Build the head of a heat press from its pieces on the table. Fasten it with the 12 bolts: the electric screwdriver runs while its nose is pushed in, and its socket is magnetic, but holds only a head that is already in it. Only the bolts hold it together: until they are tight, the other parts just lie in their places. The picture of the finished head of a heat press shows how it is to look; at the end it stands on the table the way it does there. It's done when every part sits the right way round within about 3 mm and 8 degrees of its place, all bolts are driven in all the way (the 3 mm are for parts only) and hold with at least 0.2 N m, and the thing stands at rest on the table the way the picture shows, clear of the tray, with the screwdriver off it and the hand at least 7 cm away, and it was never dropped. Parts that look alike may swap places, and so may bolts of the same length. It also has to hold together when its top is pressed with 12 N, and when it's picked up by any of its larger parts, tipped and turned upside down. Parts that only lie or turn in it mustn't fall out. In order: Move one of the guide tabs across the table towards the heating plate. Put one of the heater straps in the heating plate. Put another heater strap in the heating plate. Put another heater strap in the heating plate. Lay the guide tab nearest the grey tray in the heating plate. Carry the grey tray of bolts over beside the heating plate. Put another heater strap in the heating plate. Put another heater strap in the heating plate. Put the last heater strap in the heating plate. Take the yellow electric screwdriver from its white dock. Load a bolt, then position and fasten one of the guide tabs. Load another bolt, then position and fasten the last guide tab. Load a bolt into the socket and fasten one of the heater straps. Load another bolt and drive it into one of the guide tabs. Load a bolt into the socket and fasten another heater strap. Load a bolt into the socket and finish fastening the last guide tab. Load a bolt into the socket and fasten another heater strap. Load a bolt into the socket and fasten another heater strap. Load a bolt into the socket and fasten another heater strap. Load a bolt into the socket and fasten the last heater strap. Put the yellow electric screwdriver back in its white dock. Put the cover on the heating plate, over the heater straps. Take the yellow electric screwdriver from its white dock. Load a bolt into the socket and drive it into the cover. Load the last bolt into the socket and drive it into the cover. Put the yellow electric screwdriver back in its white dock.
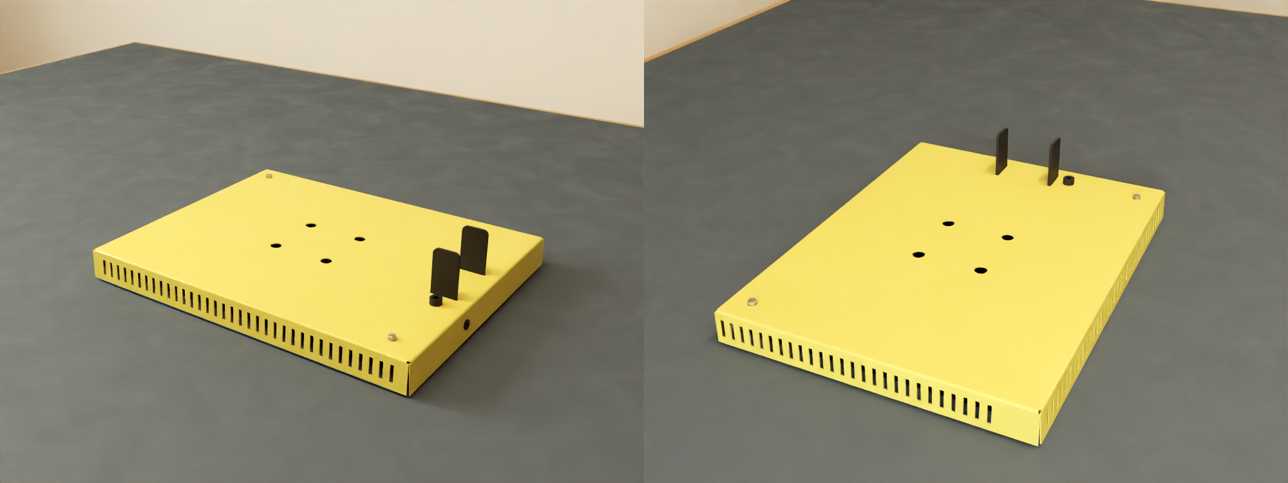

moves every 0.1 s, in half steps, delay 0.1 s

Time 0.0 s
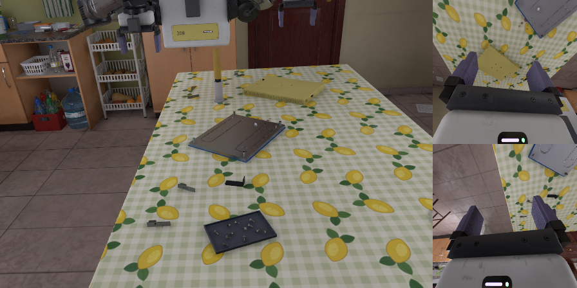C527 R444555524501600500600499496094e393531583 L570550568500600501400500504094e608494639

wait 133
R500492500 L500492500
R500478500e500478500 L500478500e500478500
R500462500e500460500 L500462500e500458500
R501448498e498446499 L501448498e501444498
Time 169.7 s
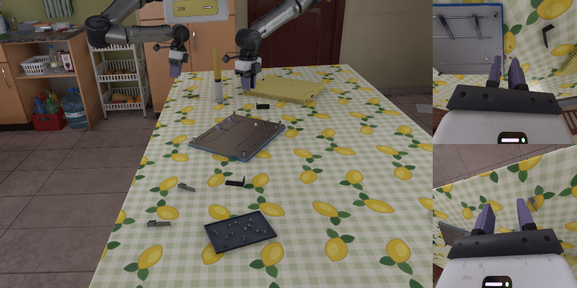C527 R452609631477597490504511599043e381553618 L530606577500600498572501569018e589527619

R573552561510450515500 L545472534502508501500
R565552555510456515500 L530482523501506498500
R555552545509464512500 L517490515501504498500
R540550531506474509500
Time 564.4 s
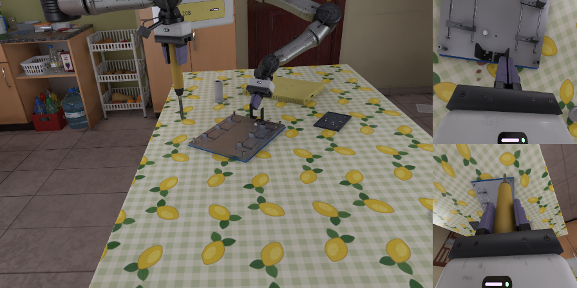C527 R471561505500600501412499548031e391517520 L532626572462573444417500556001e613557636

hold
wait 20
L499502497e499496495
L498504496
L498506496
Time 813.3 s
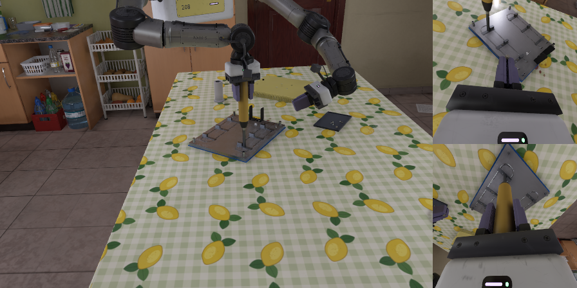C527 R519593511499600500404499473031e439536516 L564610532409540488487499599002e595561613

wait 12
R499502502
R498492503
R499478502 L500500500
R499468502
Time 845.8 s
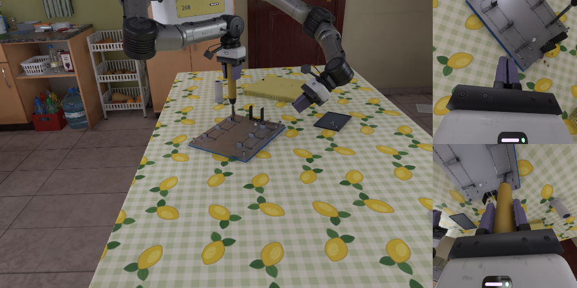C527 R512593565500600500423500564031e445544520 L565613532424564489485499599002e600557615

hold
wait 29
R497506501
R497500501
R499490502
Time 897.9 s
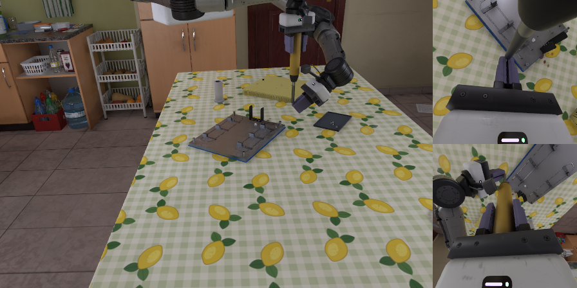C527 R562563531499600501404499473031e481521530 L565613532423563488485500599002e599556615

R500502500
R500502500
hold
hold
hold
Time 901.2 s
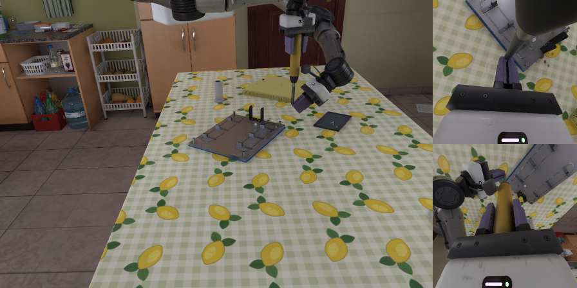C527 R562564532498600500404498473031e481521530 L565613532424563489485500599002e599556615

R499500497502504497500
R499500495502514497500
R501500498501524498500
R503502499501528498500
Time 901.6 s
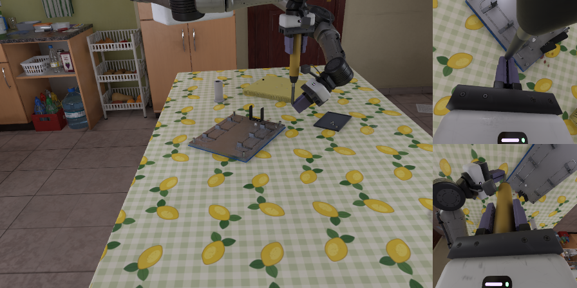C527 R562564531499600501403499477031e481521530 L565613532424563489485500599002e599556615

R503502499501528498500
R501500498501526498500
R500500500499526497500e497498498
R500500500499526497500
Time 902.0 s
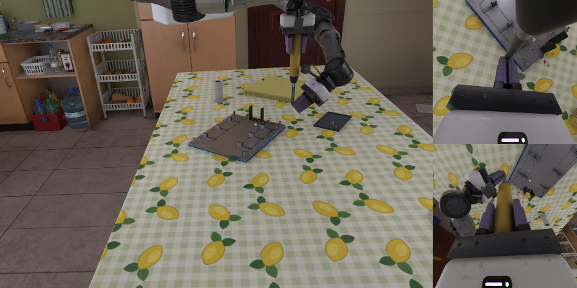C527 R562564531499600501400499499031e481522530 L565613532424563489485500599002e599556615

R500500500501528498500
R501502498501528498500
R502500501501526498500
R503500499501526498500
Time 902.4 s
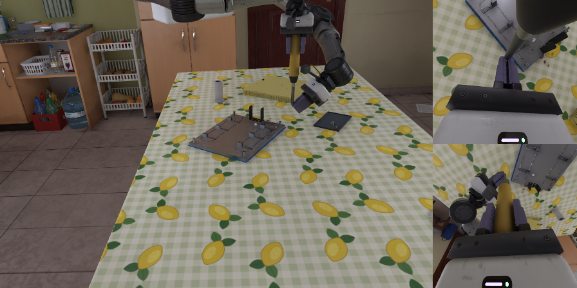C527 R562564531499600501401499516031e481522530 L565613532424563489485500599002e599556615

R503500499501526498500
R501500498501528498500
R500500500499528497500
R502500501499526497500
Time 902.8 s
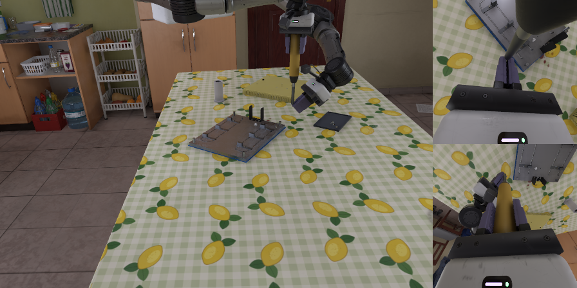C527 R562564531499600502407499537031e481522530 L565613532424563489485500599002e599556615

R503500499501526498500e499496497
R503500499501526498500
R500498500499526497500
R500498500498526499500
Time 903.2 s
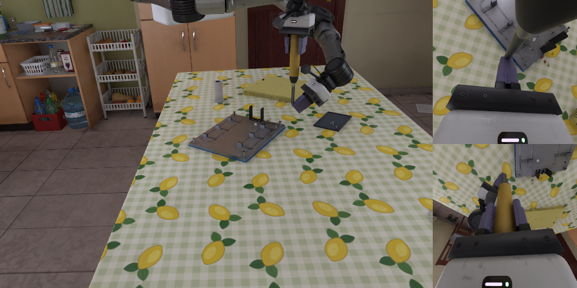C527 R562564532500600502415499552031e481522530 L565613532423563488485500599000e599556615

R503500499501522498500
R501500498501512498500
hold
hold
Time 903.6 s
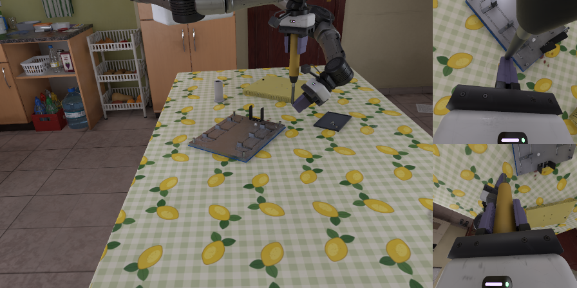C527 R562564532500600501424499564031e481522530 L565613532423563489485500599000e599556615

hold
hold
hold
hold
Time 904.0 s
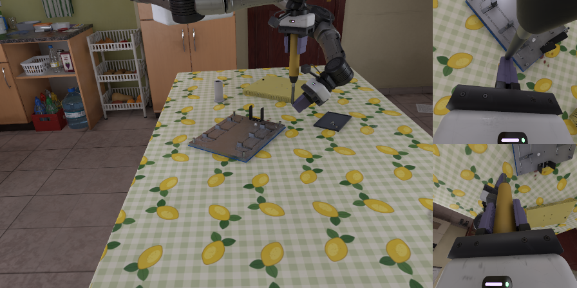C527 R562564532500600501423499564031e481522530 L565613532423563488485500599000e599556615

hold
hold
hold
hold
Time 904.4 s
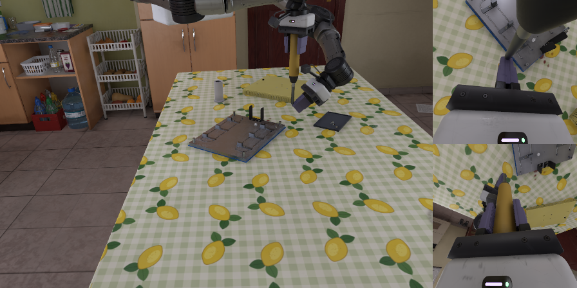C527 R562564532500600502423499564031e481522530 L565613532423563488485500599000e599556615

hold
hold
hold
hold
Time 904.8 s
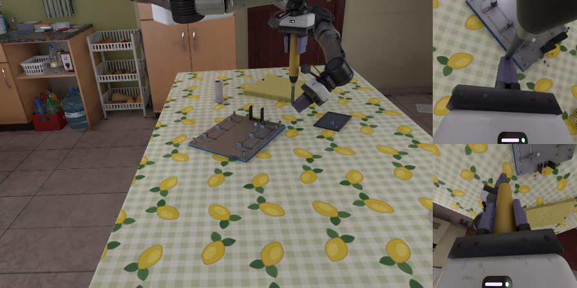C527 R562564532500600502423499564031e481522530 L565613532424563488485500599000e599556615

hold
hold
hold
hold
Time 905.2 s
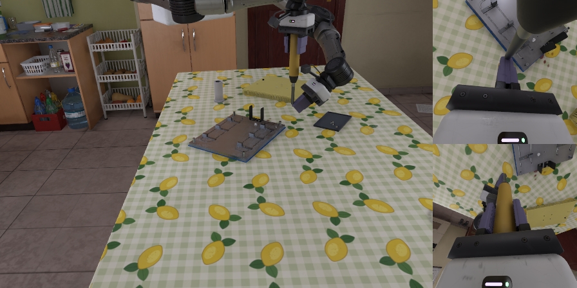C527 R562564532500600502423499564031e481522530 L565613532423563488485500599000e599556615

hold
hold
hold
hold
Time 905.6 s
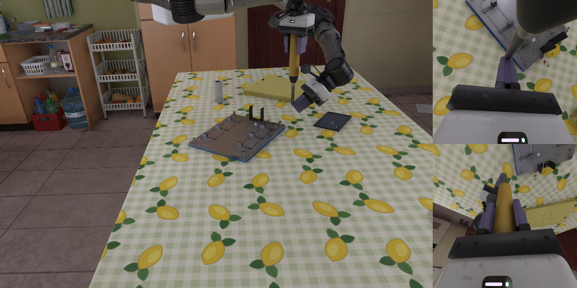C527 R562564532500600501423499564031e481522530 L565613532423563488485500599000e599556615

hold
L500500500500500500527
hold
hold
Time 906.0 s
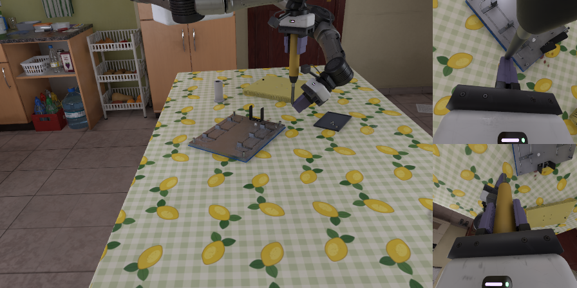C527 R562564532500600501423499564031e481522530 L565613532424563488485500599000e599556615

hold
hold
hold
hold
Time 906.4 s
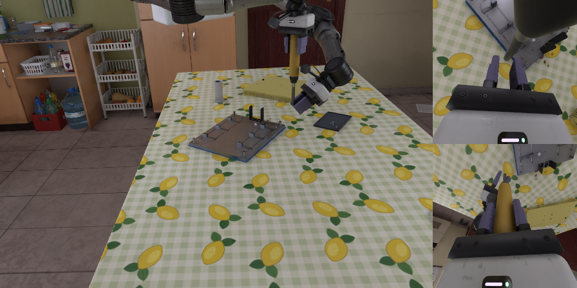C527 R562564532501600501423500564031e481523530 L565612532423563489485500599027e599556615

hold
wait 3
R503492499 L504498500
R503490499 L512496500
R502488501 L521492501
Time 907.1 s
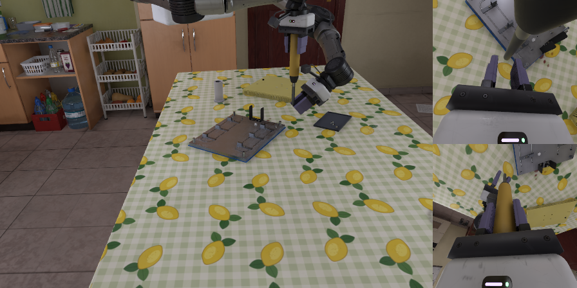C527 R562564532501600501423500564031e481522530 L565612532423563489485500599027e600556615

R500488500 L525492501
L522492502
L513494501
L506498501
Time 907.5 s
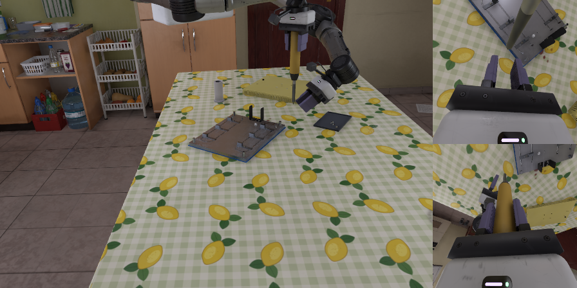C527 R562562532501600501423500564031e481521530 L570611533423563488485500599027e600555615

hold
hold
hold
hold
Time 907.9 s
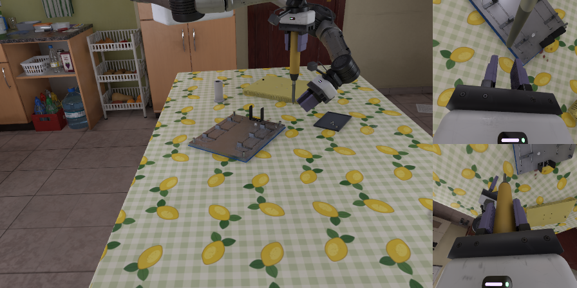C527 R562562532501600501423500564031e481521530 L570611533423563488485500599027e601555616

hold
hold
hold
hold
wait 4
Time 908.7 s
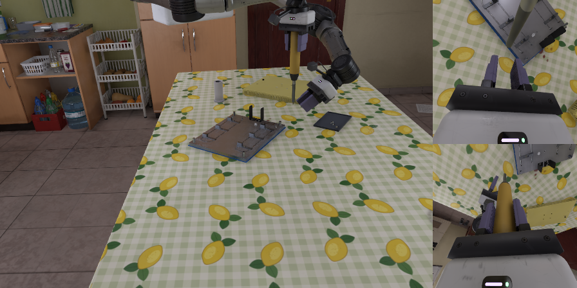C527 R562562532501600501423500564031e481521530 L570611533423563488485500599027e601555616

hold
hold
hold
hold
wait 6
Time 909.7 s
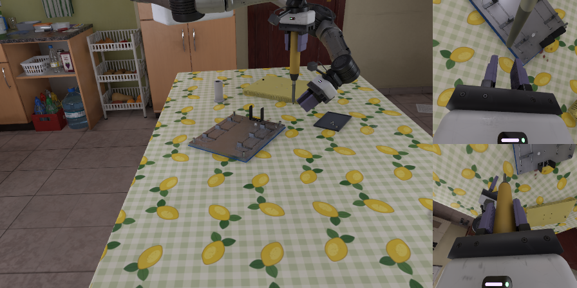C527 R562562532501600501423500564031e481521530 L570611533423563488485500599027e601555616

hold
hold
hold
hold
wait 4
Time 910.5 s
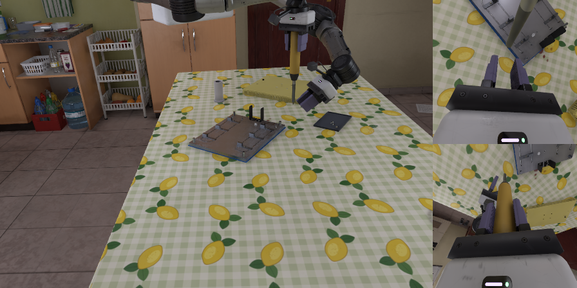C527 R562562532501600501423500564031e481521530 L570611533423563488485500599027e601555616

hold
hold
hold
hold
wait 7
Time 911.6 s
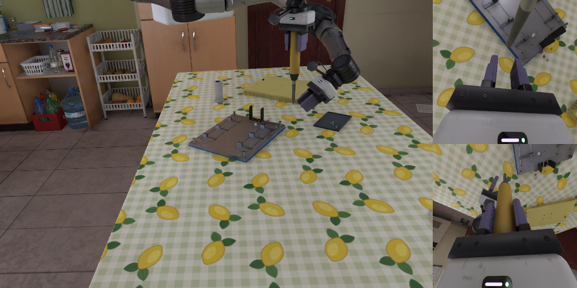C527 R562562532501600501423500564031e481521530 L570611533423563488485500599027e601555616

hold
hold
hold
hold
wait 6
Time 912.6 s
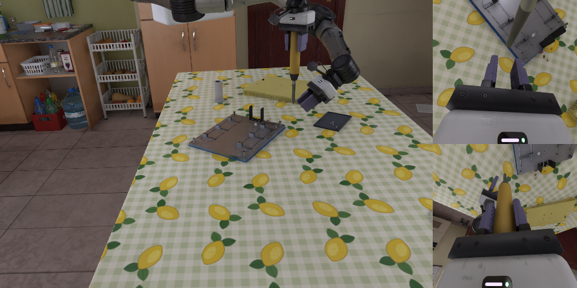C527 R562562532501600501423500564031e481521530 L570611533423563488485500599027e601555616

hold
hold
hold
hold
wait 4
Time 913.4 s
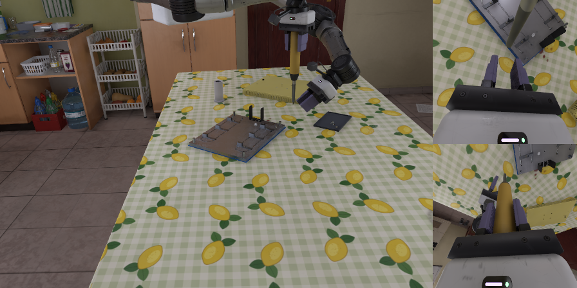C527 R562562532501600501423500564031e481521530 L570611533423563488485500599027e601555616

hold
hold
hold
hold
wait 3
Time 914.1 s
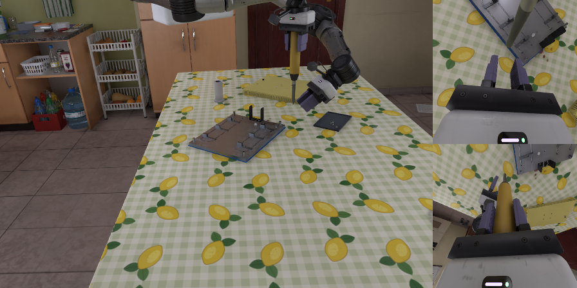C527 R562562532501600501423500564031e481521530 L570611533423563488485500599027e601555616

hold
hold
hold
hold
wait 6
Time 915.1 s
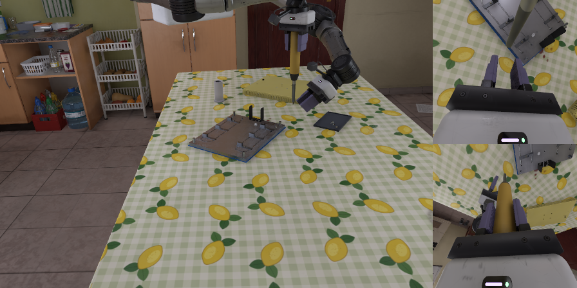C527 R562562532501600501423500564031e481521530 L570611533423563488485500599027e601555616

hold
hold
hold
hold
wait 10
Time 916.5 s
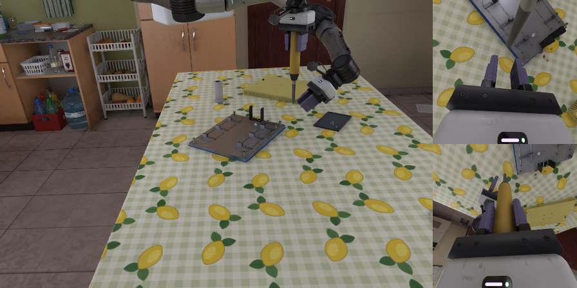C527 R562562532501600501423500564031e481521530 L570611533423563488485500599027e601555616

hold
hold
hold
hold
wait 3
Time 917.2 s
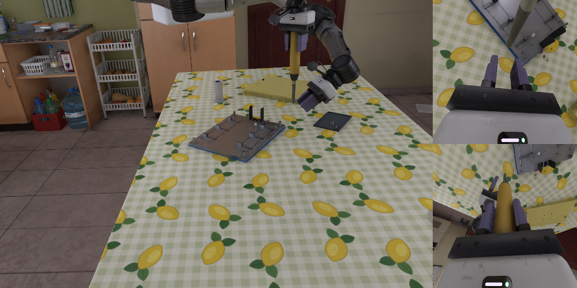C527 R562562532501600501423500564031e481521530 L570611533423563488485500599027e601555616

hold
hold
hold
hold
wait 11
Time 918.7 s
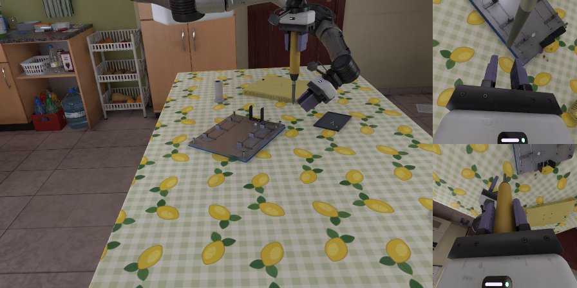C527 R562562532501600501423500564031e481521530 L570611533423563488485500599027e601555616

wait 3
R500494500
R500488500
R498484499
R495486501
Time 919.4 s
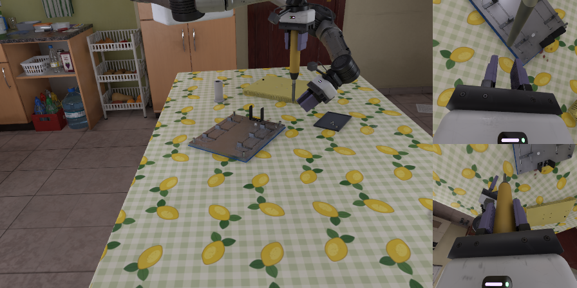C527 R562561532501600501423500564031e481521530 L570611533423563488485500599027e601555616

R482494506
R467504508
R446516512
R431526517
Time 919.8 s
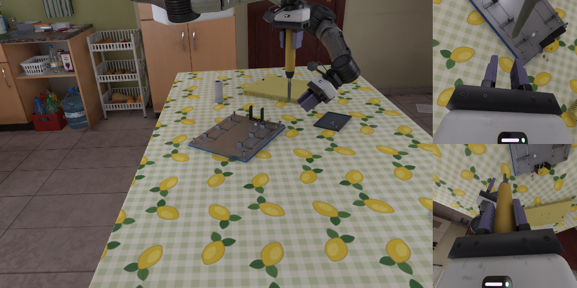C527 R557561533501600501423500564031e477521527 L570611533423563488485500599027e601555616

R418532520
R409536522
R406536525e416524473
R405538526
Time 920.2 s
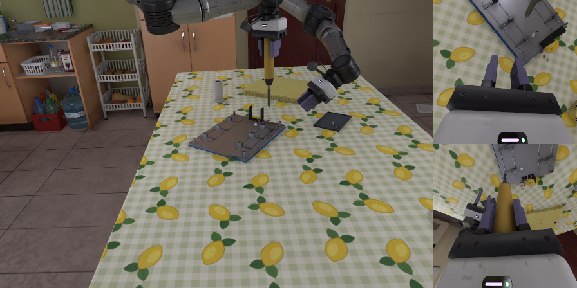C527 R540568538501600501423500564031e462528521 L570611533423563488485500599027e601555616

R405536526
R403540525
R403538525
R405538526
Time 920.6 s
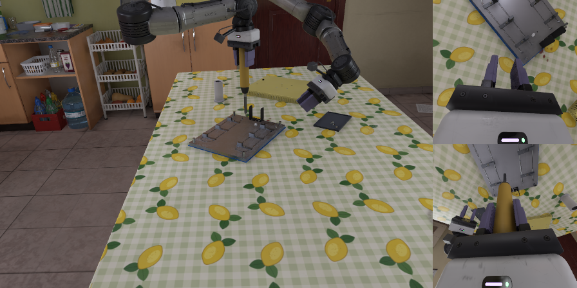C527 R520576543501600501423500564031e445533517 L570611533423563488485500599027e601555616

R418534523
R433534518
R452534510
R466534505
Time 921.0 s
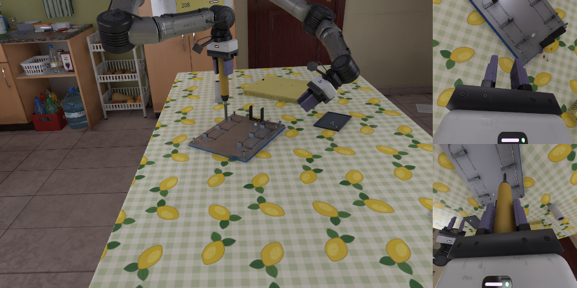C527 R503584547501600501423500564031e429538517 L570611533423563488485500599027e601555616

R483526501
R496516500
hold
hold
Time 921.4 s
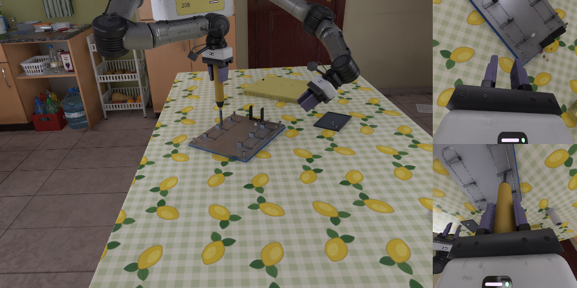C527 R500589548501600501423500564031e424541518 L570611533423563488485500599027e601555616

hold
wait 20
R503498499499500502500
hold
R502500501
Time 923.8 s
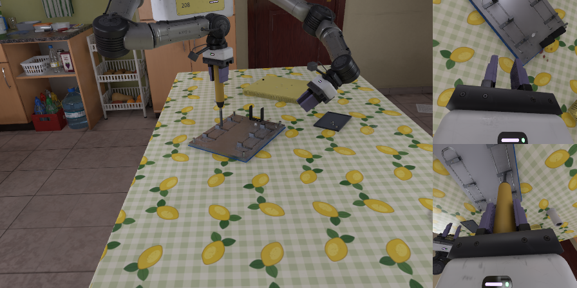C527 R501589548500600501423499564031e425541518 L570611533423563488485500599027e601555616

hold
R497502501
R498502499
R497504501
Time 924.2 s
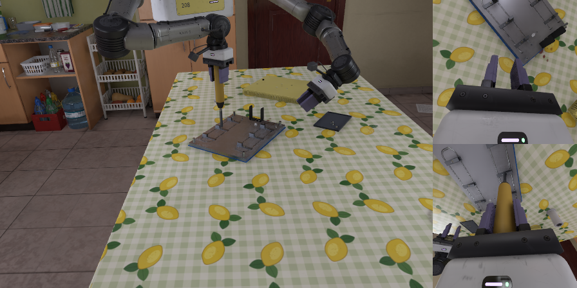C527 R500590548500600501423499564031e425541518 L570611533423563488485500599027e601555616

R497506501
R497510501
hold
R500508500
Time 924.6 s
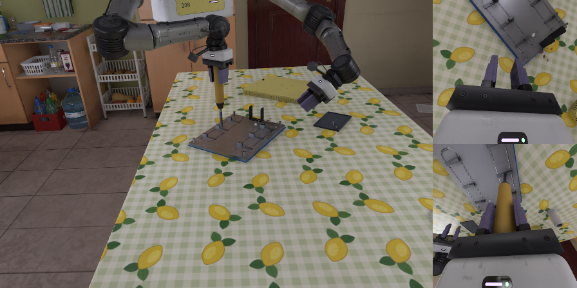C527 R500591548500600501423500564031e425542518 L570611533423563488485500599027e601555616

R502502501
R501502503
R498502503
R495502504
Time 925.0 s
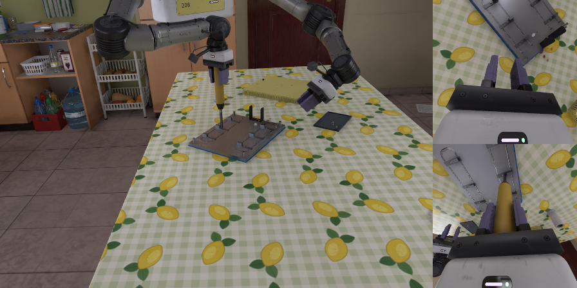C527 R500591548500600500423500564031e425542518 L570611533423563488485500599027e600555616

R496502500
R498502496
R500502496
R504502500
